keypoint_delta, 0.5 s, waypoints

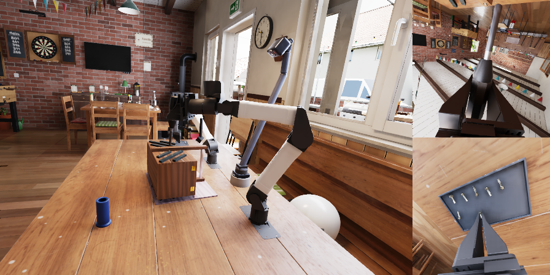R -183 467 1675, -1 100 9, 2 9 -100, 5. L -128 140 858, -92 9 38, -38 2 -92, 34. Camera 483, 2 24 97, 100 -7 0

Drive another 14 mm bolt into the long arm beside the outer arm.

R500500499500501494500499504 L500500500504500510496500489
